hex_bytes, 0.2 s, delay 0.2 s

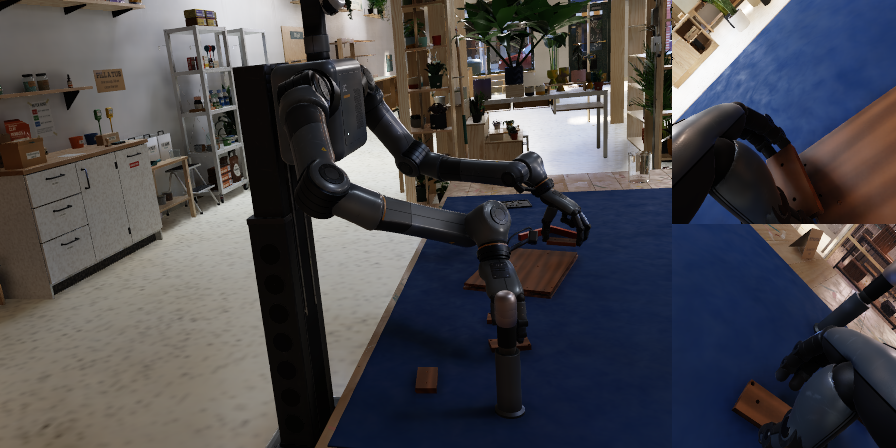R 287 536 1095, 0 100 0, -5 0 -100, 46, tips 17 15 124, 26 78 125, 6 78 124, -13 40 67. L 568 524 1588, -3 100 1, -85 -3 53, 71, tips 16 0 124, 27 -88 125, 6 -88 125, -14 -43 56. Base. Camera 576, -3 25 97, 99 11 0

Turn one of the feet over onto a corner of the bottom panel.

8008008008008008008468008008008008008008008008008008008007FC7FF8068008008006A4800800800800800800800800800800800800800800800
